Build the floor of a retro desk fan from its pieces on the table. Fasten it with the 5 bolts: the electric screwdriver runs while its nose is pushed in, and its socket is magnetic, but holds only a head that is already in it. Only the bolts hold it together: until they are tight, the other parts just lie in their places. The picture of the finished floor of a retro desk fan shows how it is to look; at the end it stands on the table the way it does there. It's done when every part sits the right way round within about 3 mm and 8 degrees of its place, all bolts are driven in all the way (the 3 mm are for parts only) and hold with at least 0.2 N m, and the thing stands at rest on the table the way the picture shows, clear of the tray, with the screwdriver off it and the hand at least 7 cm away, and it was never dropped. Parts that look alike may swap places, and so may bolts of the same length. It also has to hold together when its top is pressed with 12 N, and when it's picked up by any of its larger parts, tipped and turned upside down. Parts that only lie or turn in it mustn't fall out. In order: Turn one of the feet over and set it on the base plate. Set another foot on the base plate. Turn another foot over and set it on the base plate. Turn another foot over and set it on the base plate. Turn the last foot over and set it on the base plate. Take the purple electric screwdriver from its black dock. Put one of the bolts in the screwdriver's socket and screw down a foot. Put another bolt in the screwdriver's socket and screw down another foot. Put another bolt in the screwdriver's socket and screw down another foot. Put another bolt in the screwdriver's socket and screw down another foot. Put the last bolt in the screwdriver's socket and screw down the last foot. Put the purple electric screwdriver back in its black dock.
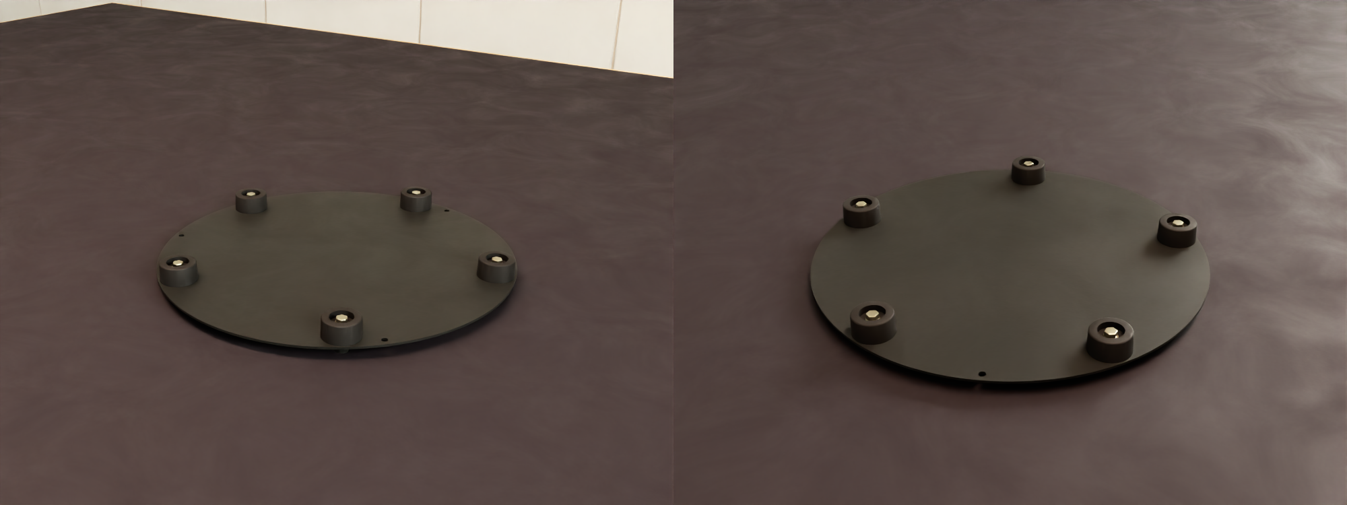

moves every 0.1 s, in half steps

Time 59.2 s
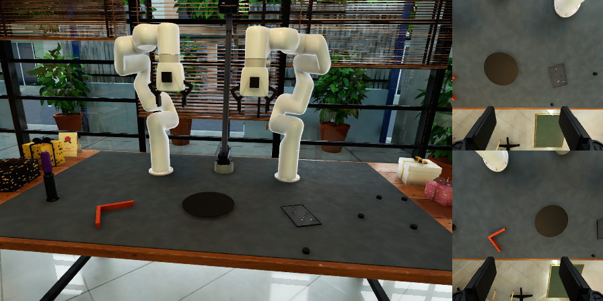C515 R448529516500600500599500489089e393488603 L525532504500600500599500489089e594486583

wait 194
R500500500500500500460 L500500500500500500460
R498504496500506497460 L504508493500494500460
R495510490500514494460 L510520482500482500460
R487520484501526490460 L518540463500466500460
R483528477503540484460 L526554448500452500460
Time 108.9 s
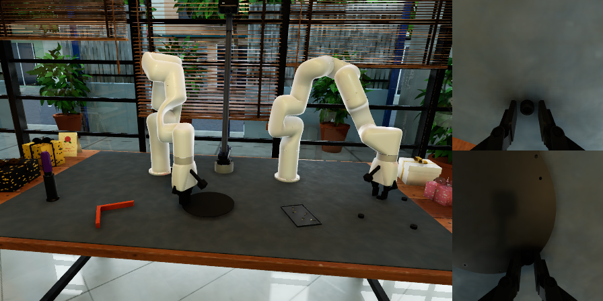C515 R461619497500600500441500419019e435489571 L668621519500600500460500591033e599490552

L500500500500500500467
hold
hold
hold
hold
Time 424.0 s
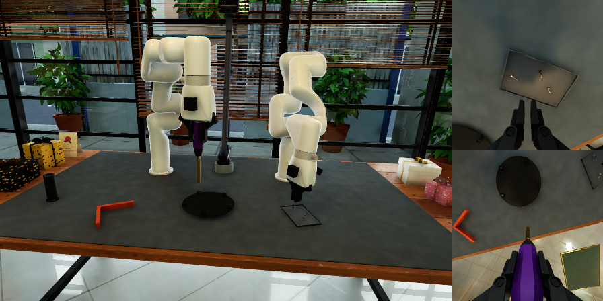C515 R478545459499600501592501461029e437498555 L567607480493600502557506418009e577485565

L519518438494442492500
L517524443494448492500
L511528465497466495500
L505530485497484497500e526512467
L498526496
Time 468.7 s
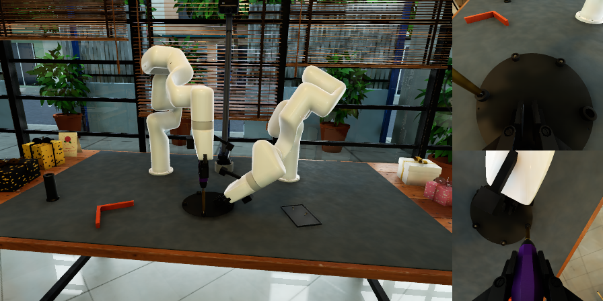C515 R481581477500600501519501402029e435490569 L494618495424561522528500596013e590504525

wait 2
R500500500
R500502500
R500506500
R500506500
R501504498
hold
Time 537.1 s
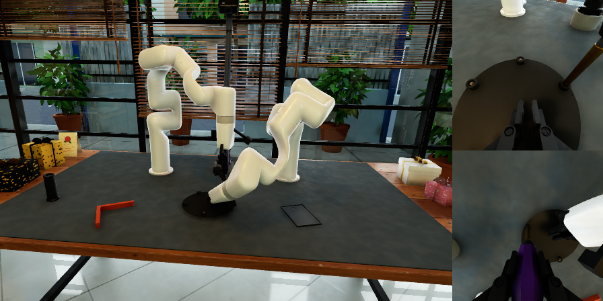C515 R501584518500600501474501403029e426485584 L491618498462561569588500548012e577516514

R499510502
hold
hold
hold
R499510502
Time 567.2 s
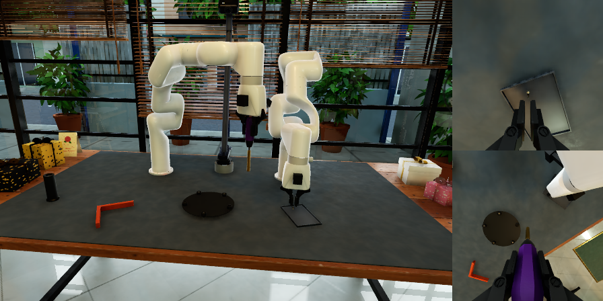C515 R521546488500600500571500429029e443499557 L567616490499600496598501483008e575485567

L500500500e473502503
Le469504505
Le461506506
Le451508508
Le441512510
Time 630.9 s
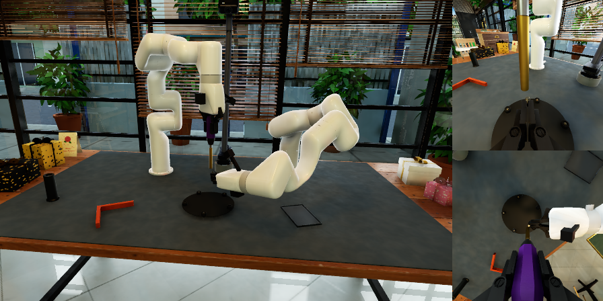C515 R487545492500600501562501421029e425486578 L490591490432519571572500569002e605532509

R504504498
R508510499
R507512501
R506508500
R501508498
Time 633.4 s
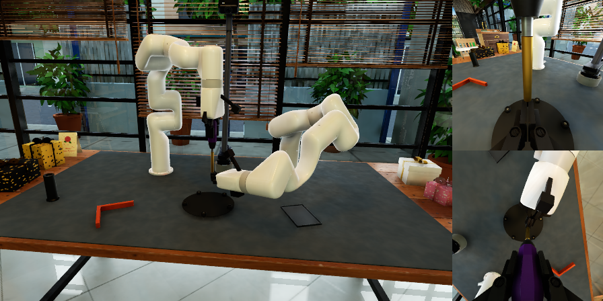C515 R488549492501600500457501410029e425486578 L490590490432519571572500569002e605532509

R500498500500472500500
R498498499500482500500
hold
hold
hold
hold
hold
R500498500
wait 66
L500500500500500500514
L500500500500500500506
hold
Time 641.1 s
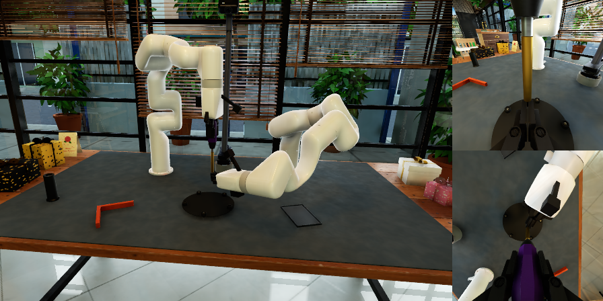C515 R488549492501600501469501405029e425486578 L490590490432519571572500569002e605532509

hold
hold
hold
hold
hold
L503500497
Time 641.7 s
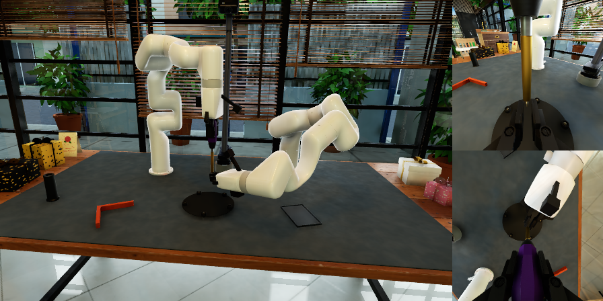C515 R488549492500600500469501405029e425486578 L490590490432519571572500569012e605532509

L512498486
L520496470497500497500
L520502452488500490500
R503502500 L512506439479502485500
R511512499 L505510433473502479500
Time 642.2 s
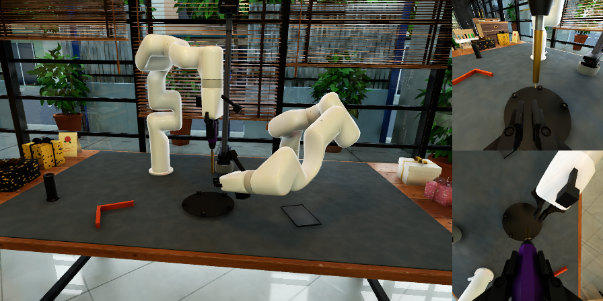C515 R489549492501600500469501405029e425486578 L494591478434532569573501569012e602531509

R521528500 L502516430471502475500
R537546500 L496514434470502474500
R549558498 L497518442471504475500
R554566499 L496518446471504475500
R551568496 L493520452470504474500
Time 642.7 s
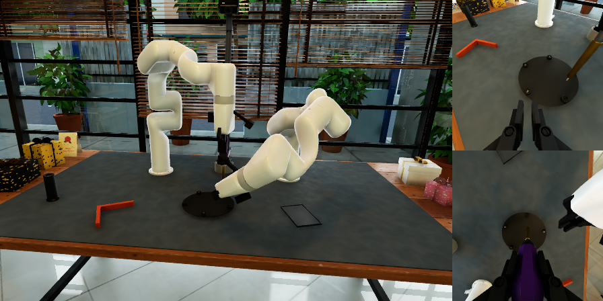C515 R500564491500600501469501405029e429488571 L494596462448563557575503566012e589527508

R541566498 L492520457468506476500
R530560499 L493524465471508475500
R516542500 L490532475472510474500
R503530500 L484538491477514478500
R498518499 L478548531497516492500
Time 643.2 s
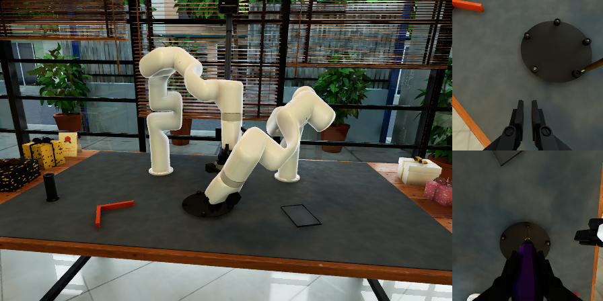C515 R506576491500600500469501405029e433491565 L491603455467583544581501558012e577525508

R498512499 L478548566516516503500
L477542591526514512500
R500500500 L472522600528510519500
L483518591527506518500
L488518579524504515500
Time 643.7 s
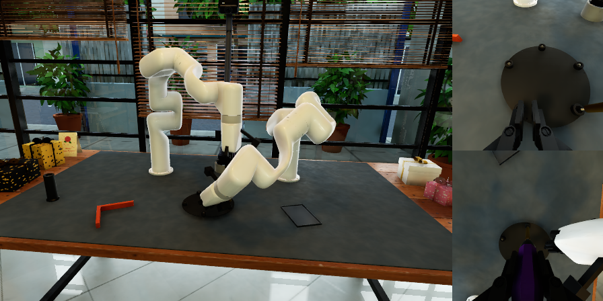C515 R506578491501600500469501405029e433491565 L485613479464567565587499549012e579530506

L491522553516502511500
L499526523
L500520506
L500514503
L502510501
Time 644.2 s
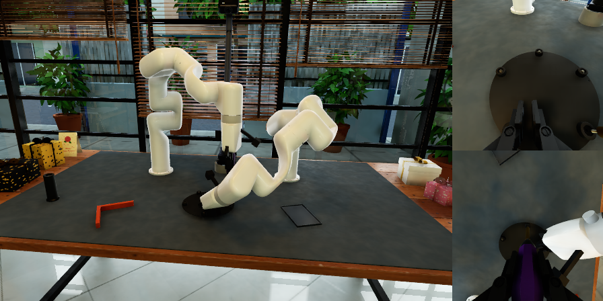C515 R506578491500600500469501405029e433491565 L484618485462562569588500548012e581533505

L500506500
hold
L500504500
L500504500
hold
L502506501
L502508501
L502510501
hold
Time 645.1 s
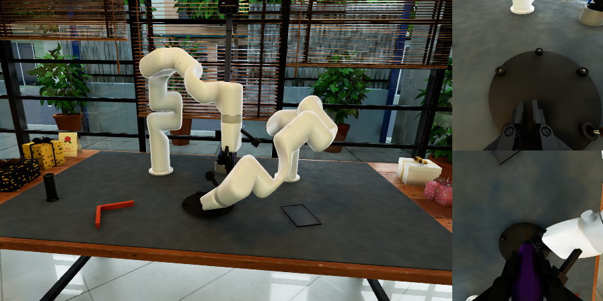C515 R506578491500600500469501405029e433491565 L484618485462562569588500548012e581534505

hold
hold
hold
hold
hold
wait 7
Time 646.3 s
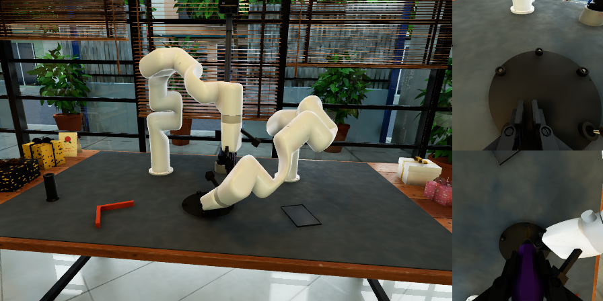C515 R506578491500600500469501405029e433491565 L484618485462562569588500548012e581534505

hold
hold
hold
hold
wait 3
R500502500
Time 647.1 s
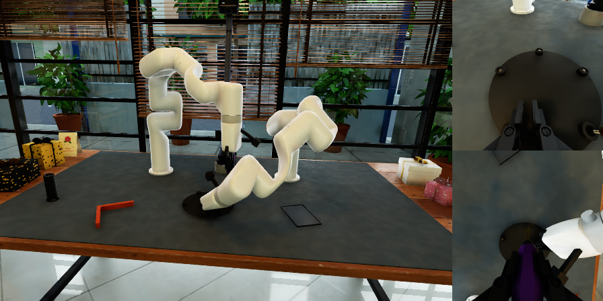C515 R506578491501600500469501405029e433491565 L484618485462562569588500548012e581534505

R498510499
R497514500
R499510502
R500504500
R502500501
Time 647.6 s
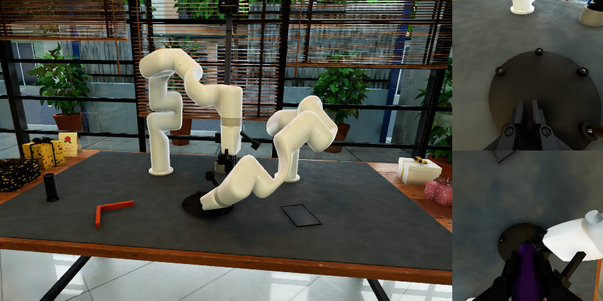C515 R505581491500600500469501405029e433491564 L484618485462562569588500548012e581534505

hold
R499498502
hold
R497498497
R500498497
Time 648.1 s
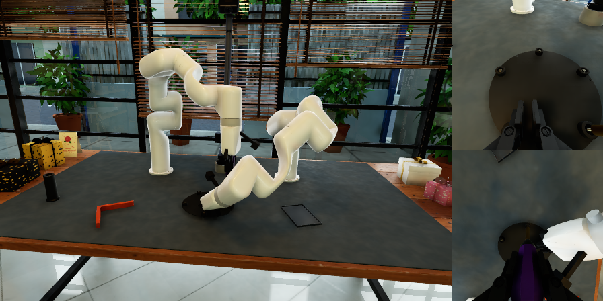C515 R505581491501600500469501405029e433491565 L484618485462562569588500548012e581534505

hold
R503500500
R503500503
hold
R500500500
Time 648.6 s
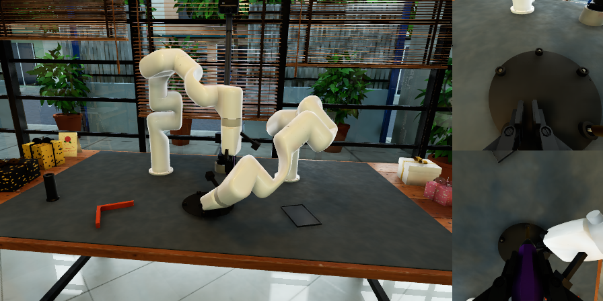C515 R505581491500600500469500405029e433491564 L484618485462562569588500548012e581534505

hold
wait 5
R500500500
R500504500
R498506499
R498504499
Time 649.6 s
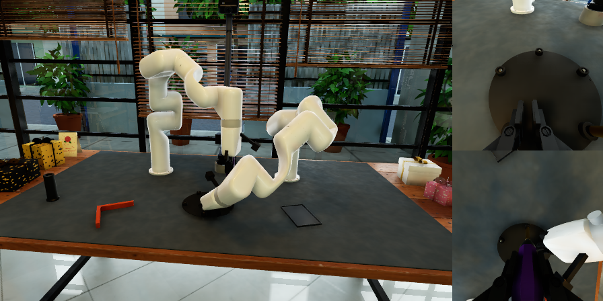C515 R505582491500600500469501405029e433492564 L484618485462562569588500548012e581534505

R500502497
hold
hold
hold
R502498501
R500498503
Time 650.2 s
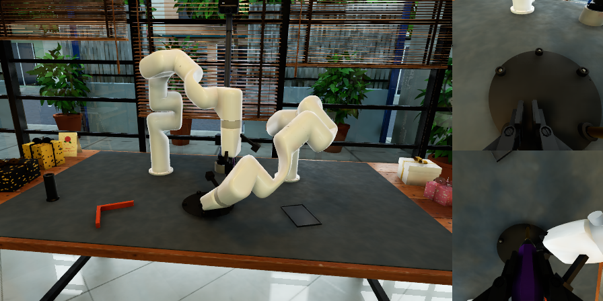C515 R505583490501600501469501405029e433492564 L484618485462562569588500548012e581534505

hold
R497498500
R497500497500500500500
R500500497
R501500498
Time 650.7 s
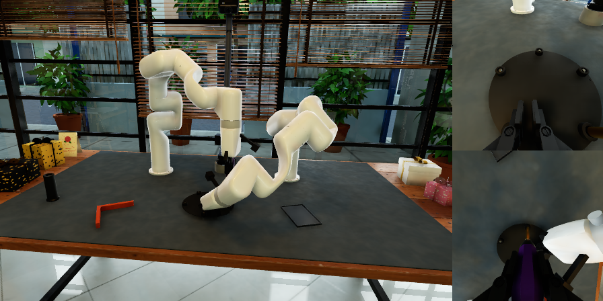C515 R505583490501600500469501405029e433492564 L484618485462562569588500548012e581534505

R503500500
R502500501
R499500502
hold
hold
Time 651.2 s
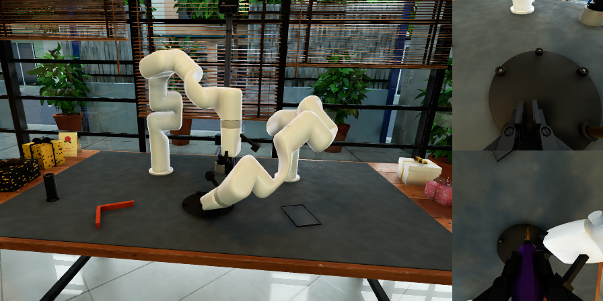C515 R505583491501600500469500405029e433492564 L484618485462562569588500548012e581534505

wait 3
R500502500
R500504500
R500508500
R500510500
R499512502
hold
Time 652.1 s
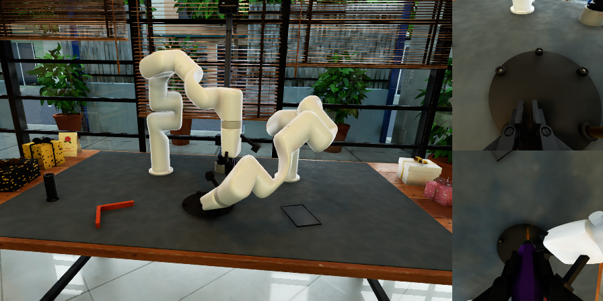C515 R505583491500600500469500405029e433492564 L484618485462562569588500548012e581534505

R499510502
R498512499
hold
hold
R499510502
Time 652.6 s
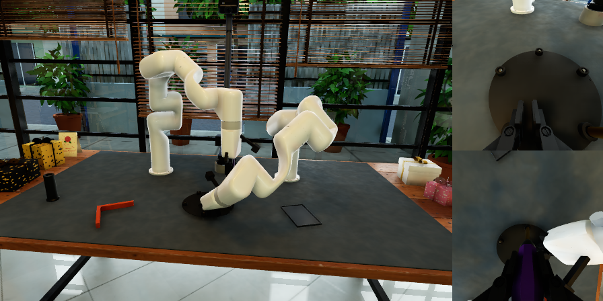C515 R505584490500600501469501405029e433492563 L484618485462562569588500548012e581534505

R499512502
hold
hold
R499512502
hold
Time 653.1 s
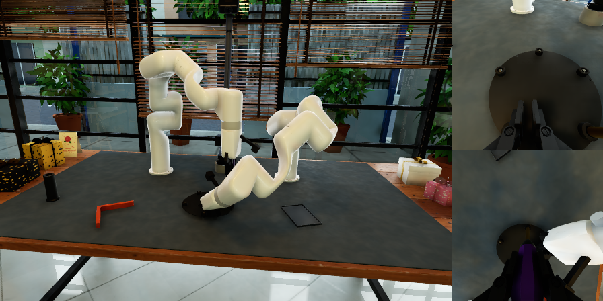C515 R505584491500600500469501405029e433492563 L484618485462562569588500548012e581534505

R499514502
hold
hold
hold
hold
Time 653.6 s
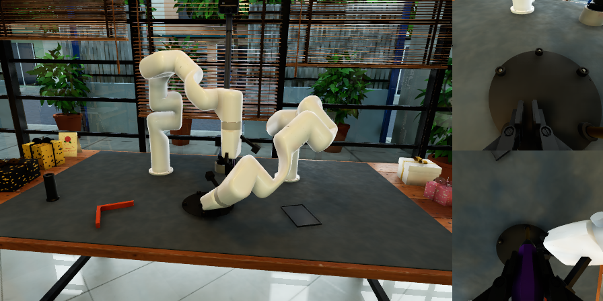C515 R505584491500600500469501405029e433492563 L484618485462562569588500548012e581534505

hold
hold
R499512502
hold
hold
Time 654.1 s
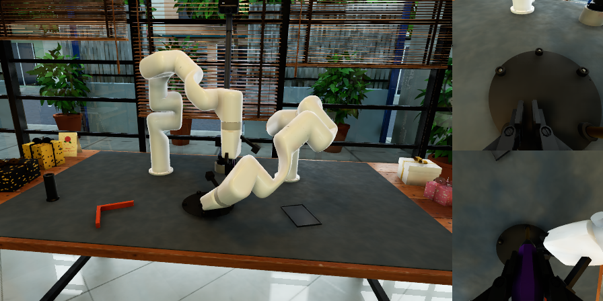C515 R505584491500600500469500405029e433492563 L484618485462562569588500548012e581534505

hold
R497512500
hold
hold
R499512502
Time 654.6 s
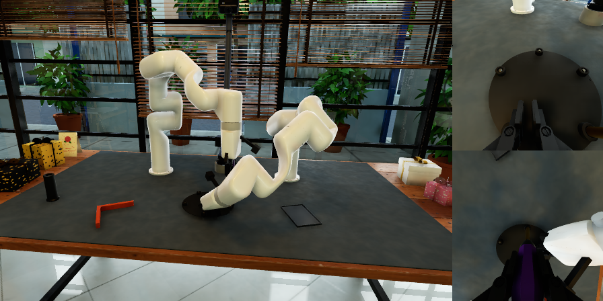C515 R505584490501600501469501405029e433492563 L484618485462562569588500548012e581534505

hold
R499514502
hold
hold
hold
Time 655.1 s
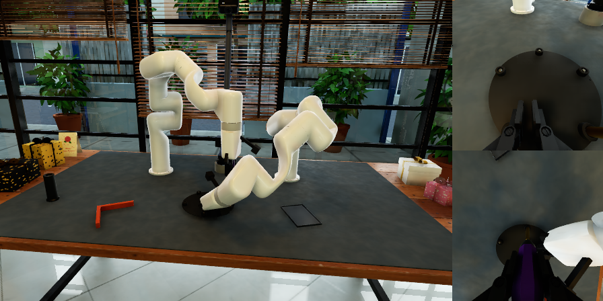C515 R505585491500600500469501405029e433492563 L484618485462562569588500548012e581534505

hold
hold
hold
hold
R499514502
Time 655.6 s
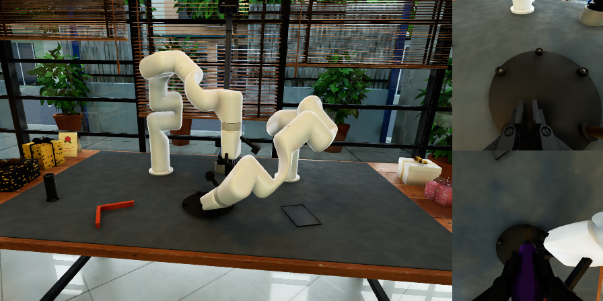C515 R505585491500600500469501405029e433492563 L484618485462562569588500548012e581534505

hold
hold
hold
hold
hold
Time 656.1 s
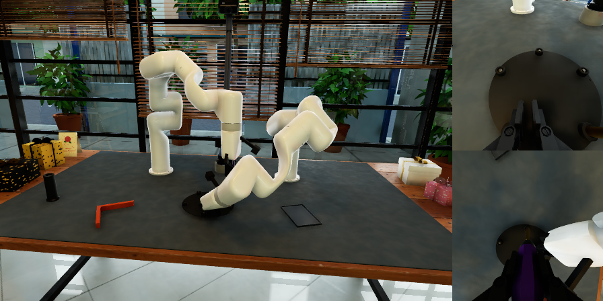C515 R505585491500600500469500405029e433492563 L484618485462562569588500548012e581534505

hold
hold
hold
hold
hold
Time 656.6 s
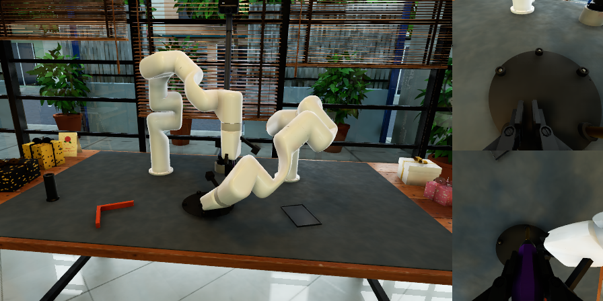C515 R505585491500600500469500405029e433492563 L484618485462562569588500548012e581534505

hold
hold
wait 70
R499498502
R497478503
R492456509
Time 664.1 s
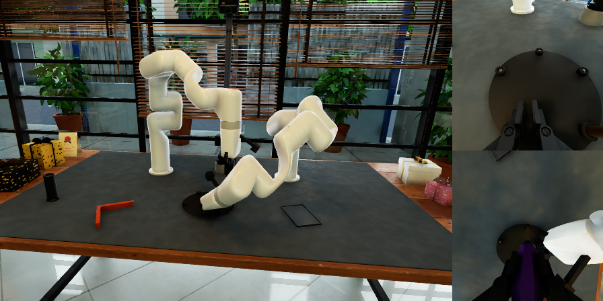C515 R505583491501600500469500405029e433492564 L484618485462562569588500548012e581534505

R482434518
R464432533
R442444553
R434456562 L504496498
R431458565 L511476493500500500540
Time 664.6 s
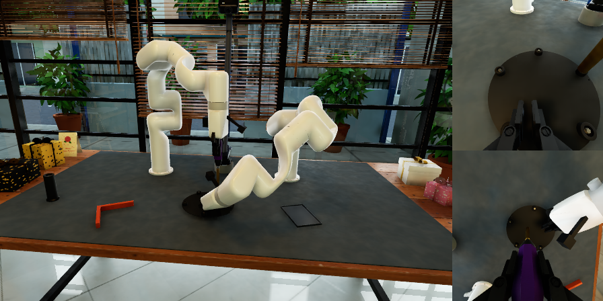C515 R492568503501600500469500405029e425485582 L485618485462562569588500548012e581534505

R427462561 L529450493
R420464553 L550436500
R412472548 L573442510
R407476547 L588452520
R407482541 L594458520e567454542
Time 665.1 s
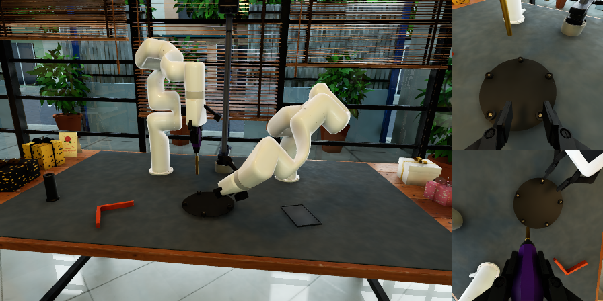C515 R469560518501600500470500405029e416485607 L502603487462562569588500548051e593521511

R403484536 L598464521
R405488532e484524571 L597466519
R402490532 L595464521
R400494530 L595462518
R404496523 L588462517
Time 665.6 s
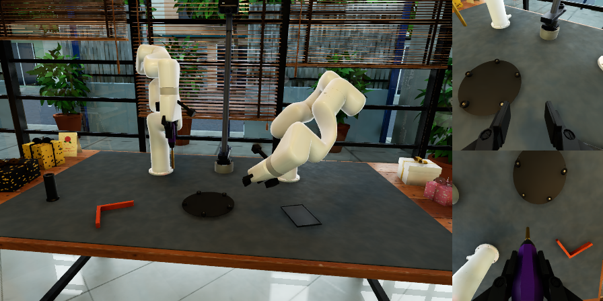C515 R443558526501600500469500405029e411492627 L528593492461562568587501549052e607509526

R402496519 L581462516
R402496519 L571464516
R402496516 L555470513
R397496512 L540478505
R398496508 L525486505
